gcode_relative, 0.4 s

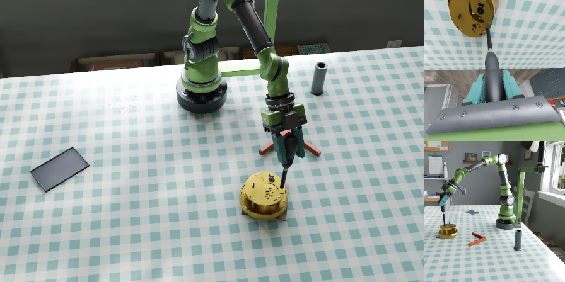R 469 178 994, 55 16 -82, -28 96 0, 39. Camera 1229 -98 1974, -64 7 -76, 11 99 0

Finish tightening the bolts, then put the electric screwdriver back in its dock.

G91 G1 X15.4 Y-7.4 Z-10.9 A0.0 B0.0 C0.0 S29.2
